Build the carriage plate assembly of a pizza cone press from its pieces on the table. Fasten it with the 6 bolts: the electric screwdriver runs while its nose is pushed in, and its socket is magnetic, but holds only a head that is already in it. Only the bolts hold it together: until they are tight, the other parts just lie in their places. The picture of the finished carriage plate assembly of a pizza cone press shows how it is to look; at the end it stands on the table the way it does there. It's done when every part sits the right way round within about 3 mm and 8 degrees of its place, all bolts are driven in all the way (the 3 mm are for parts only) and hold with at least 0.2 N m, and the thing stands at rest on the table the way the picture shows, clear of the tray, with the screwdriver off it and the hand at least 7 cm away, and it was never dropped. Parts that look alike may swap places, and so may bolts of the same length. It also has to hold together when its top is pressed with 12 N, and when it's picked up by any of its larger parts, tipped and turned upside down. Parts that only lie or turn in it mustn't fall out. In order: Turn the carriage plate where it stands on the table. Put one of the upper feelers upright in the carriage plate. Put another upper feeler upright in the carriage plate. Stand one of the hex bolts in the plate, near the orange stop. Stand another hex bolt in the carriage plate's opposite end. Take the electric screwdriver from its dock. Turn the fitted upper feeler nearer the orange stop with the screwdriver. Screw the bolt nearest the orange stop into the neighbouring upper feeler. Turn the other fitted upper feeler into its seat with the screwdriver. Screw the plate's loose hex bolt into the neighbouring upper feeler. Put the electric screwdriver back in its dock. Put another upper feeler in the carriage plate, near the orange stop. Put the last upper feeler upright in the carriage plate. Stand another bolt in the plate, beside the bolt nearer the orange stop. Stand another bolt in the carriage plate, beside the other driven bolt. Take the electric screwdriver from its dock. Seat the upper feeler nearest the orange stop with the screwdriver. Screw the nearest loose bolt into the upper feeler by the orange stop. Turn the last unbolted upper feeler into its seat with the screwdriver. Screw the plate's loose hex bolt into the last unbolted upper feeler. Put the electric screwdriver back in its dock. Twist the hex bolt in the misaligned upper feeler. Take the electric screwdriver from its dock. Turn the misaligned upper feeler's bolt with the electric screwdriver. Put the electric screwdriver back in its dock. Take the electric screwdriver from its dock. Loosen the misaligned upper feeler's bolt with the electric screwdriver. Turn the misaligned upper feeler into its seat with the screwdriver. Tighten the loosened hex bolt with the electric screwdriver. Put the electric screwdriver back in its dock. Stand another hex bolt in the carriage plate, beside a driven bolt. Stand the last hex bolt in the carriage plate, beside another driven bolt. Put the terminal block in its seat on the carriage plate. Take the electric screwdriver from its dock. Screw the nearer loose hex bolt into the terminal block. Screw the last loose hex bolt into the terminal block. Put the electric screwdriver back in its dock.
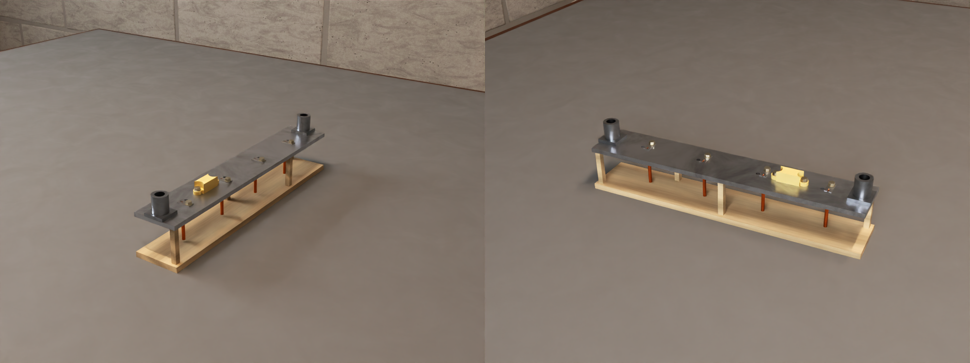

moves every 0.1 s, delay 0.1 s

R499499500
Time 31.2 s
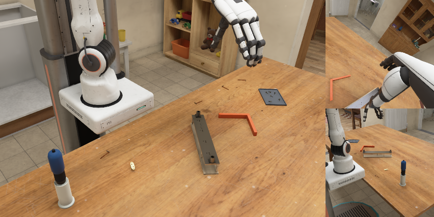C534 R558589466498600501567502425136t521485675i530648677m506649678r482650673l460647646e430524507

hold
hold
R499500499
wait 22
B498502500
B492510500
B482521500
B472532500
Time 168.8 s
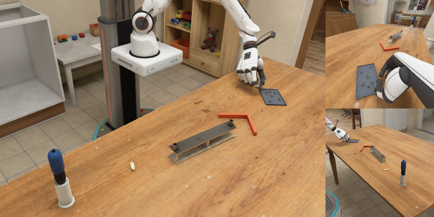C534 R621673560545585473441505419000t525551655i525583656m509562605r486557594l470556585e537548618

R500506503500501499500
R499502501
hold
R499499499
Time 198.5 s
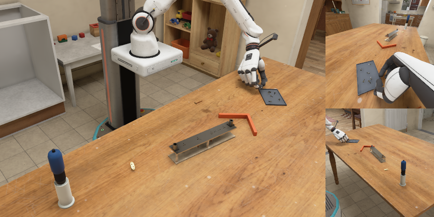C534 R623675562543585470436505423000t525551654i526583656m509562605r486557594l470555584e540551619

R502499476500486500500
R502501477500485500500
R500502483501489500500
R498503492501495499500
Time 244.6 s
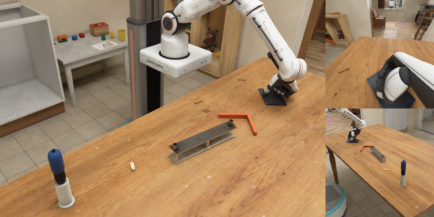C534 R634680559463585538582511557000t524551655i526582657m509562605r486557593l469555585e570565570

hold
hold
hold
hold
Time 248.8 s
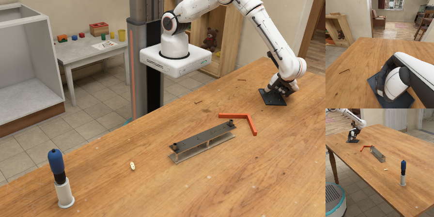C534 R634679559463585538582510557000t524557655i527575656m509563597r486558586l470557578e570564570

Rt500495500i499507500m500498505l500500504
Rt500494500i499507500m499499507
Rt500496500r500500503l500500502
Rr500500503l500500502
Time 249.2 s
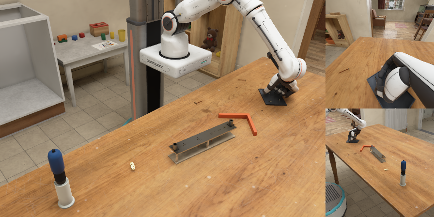C534 R634679559463585538582510557000t524553654i526580656m509561602r486558589l469557581e570564570

Rm500501501l500499502
Rr500499502
Rr500499502l501499501
hold
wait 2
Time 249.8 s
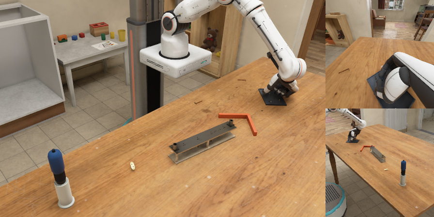C534 R634679559463585538582510557000t524551654i526583656m509562605r486557593l470556584e570564570

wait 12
R499496500
R500490500
R503487495
R509487486
R510493483
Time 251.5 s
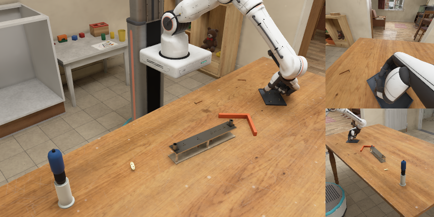C534 R634677559463585538582510557000t524551654i526583656m509562605r486557593l470556584e569563570

R506500490
R501504498
hold
R499500500500500500500
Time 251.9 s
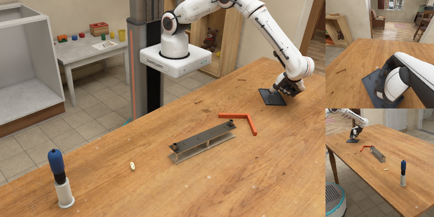C534 R638675553463585538582510557000t524551654i526583656m509562605r486557593l470556584e571567568

hold
hold
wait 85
R500496500
R500493500
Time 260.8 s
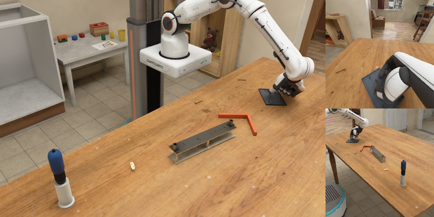C534 R638675553463585538582510557000t524551654i526583656m509562605r486557593l470556584e571568568

R496492501500505499500
R492494502501512498500
R490497502501516497500
R489501502501518498500
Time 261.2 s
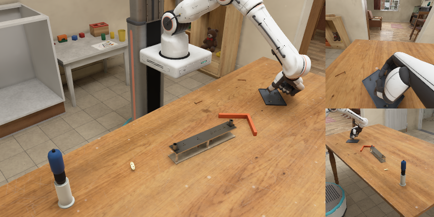C534 R637673554468585542587509549000t524551654i526583656m509562605r486557593l470556584e568563569

R489502502501519498500
R490501502500518498500
R491502502500517500500
R492503502500515500500
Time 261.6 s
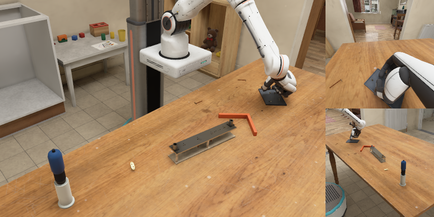C534 R633674554483585550597506524000t524551654i526583656m509562605r486557594l470556584e560554571

R495504502499509500500
R498504501
hold
hold
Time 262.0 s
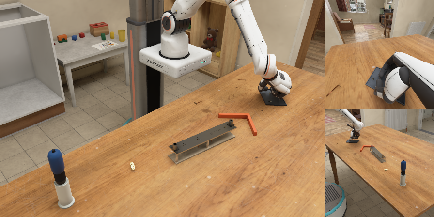C534 R632676555490585552599506509000t524551654i526583656m509562605r486557594l470556584e557551572

R499499500
hold
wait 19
R499500502
R499500505
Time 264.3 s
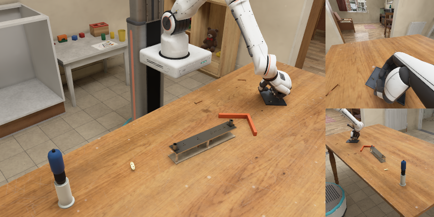C534 R632676555490585551599506510000t524551654i526583656m509562605r486557594l470556584e557551572

R498500509
R498500513500500499500
R498501514
R498502511
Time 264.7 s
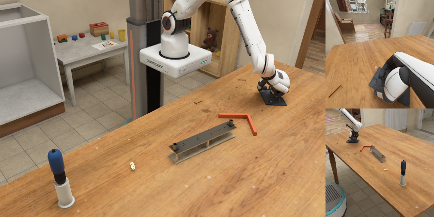C534 R631676559490585551599506510000t524551654i526583656m509562605r486557594l470556584e557549574

R498504507501500500500
R499504504
R499505502
R498505500
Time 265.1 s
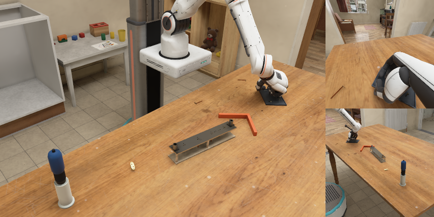C534 R631678562490585552599506510000t524551654i526583656m509562605r486557594l470556584e557549574

hold
R499501500
R500501500
hold
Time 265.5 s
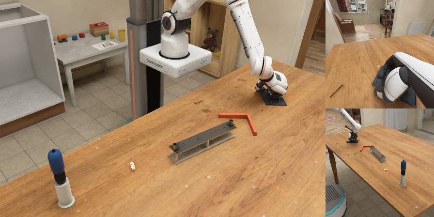C534 R631680562490585552599506510000t524551654i526583656m509562605r486557594l470556584e557550574

hold
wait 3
R499500500499500500500
hold
R499500501
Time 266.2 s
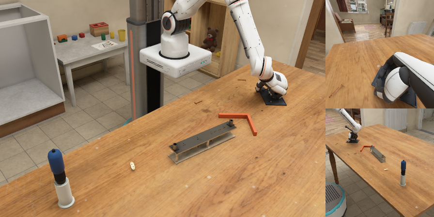C534 R631680561490585552599506510000t524551654i526583656m509562605r486557594l470556584e558550574

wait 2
Rt500501500
hold
Ri500499501
R499500500t500503500i500497500
Rt500504500i500495500
Rt500504500
Rt500504500i501495500
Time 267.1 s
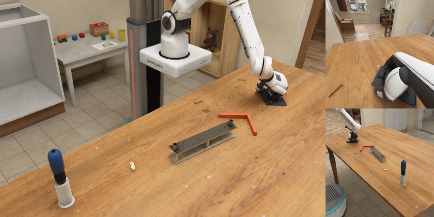C534 R631680561490585551599506510000t524554654i526580656m509562605r486557594l470556584e558550574

Rt500503500i501495500
R499498500t500499500i500500501
Rt500501499i500499499m500500499r500500499l500500499
R499501501m500500496r500500496l500500497
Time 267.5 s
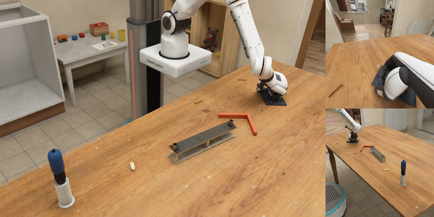C534 R631680561490585551599506510000t524556655i527577657m509562605r486557594l470556584e558550574

Rt500502499i500497498m500500495l501500496
Ri500498499m500500495r500500496l501501496
R499499501m500500496r499501497
R499497501r499501497l500501498
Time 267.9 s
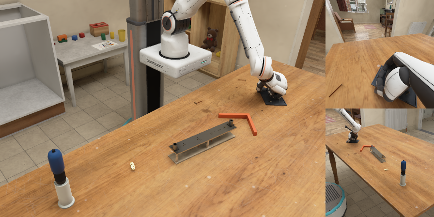C534 R631681561490585551599506509000t525556654i526577656m509562600r486557589l470556580e558550574

R499495501m500500498
R499493500l500500499
R499492500r500501499
R499493500t500503499i500499500
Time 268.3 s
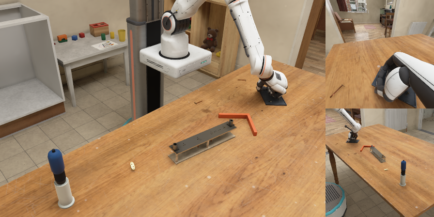C534 R631679562490585551599506509000t524556654i526576656m509562597r486558587l469557579e557549574

R499495500
hold
hold
hold
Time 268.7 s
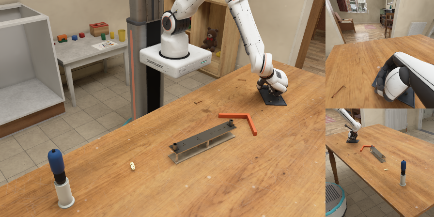C534 R631677561490585551599506510000t524557654i526576656m509562597r486558586l469557578e556548575

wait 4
R499496501
R499492500
R494485495498502499500
R486478487498505499500
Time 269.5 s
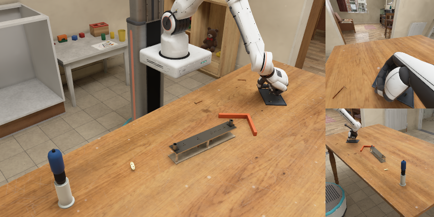C534 R630675561490585551599506509000t524557654i526577656m509562597r486558586l469557578e556547576

R478472479497507500500
R473471474496509500500
R471473471495510500500
R468475467495510500500t501502499
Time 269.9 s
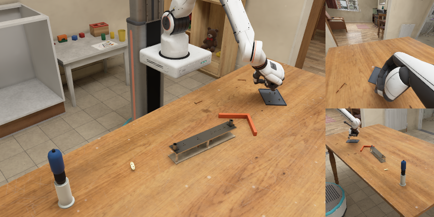C534 R623665553497588548600505498000t524557654i526576656m509562597r486558586l469557578e546539580

R466480465496511501500
R464486465497511502500
R463492464498511503500
R463497463498511503500
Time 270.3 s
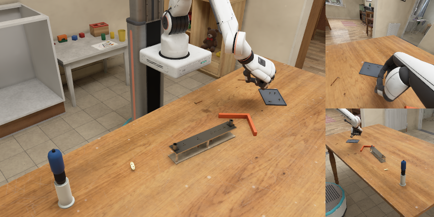C534 R606656535505591542598505479000t525557654i526576656m509562597r486558586l469557578e535534585

R463500463498511503500
R464501464498511503500
R464500464497511503500
R463499464497511502500
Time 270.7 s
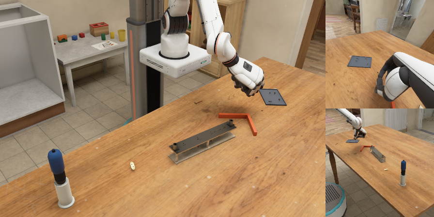C534 R592656520509592539593507464000t525557654i526576656m509562597r486558586l469557578e529534582

R463498464497510502500
R465499464497510503500
R466499465497510503500
R466499466497509503500
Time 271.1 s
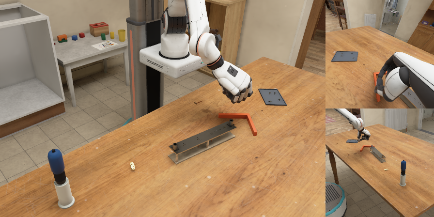C534 R575655502513593533584508447000t525557654i526576656m509562597r486558586l469557578e523535579

R465498466496509503500
R465499467496509503500
R464499466496508503500
R463499463496508503500
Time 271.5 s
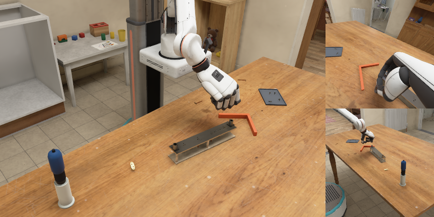C534 R559655486514595528576508435000t525557654i526576656m509562597r486558586l469557578e519537576

R464499461496508503500
R467499461495508503500
R467500462495508503500
R466502463495507503500
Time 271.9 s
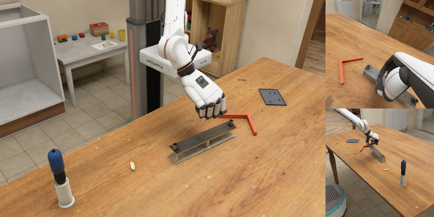C534 R544655469513597521567507426000t525557654i526576656m509562597r486558586l469557578e514541569

R465504463495507503500
R465504464495507502500
R468506466496506502500
R471509468496506503500
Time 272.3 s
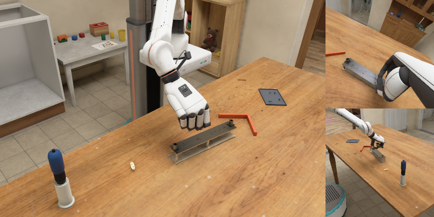C534 R530656454512598515560505420000t525557654i526576656m509562597r486558586l469557578e509548562

R477511474496505502500
R484510482496503501500
R491509491
R497506498
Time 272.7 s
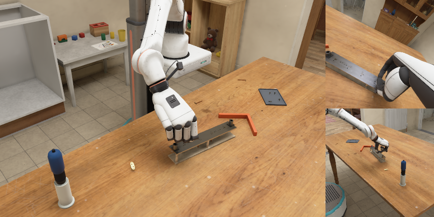C534 R519661441511599510554503416000t525557654i526576656m509562597r486558586l469557578e505556555

R500503501
hold
hold
hold
hold
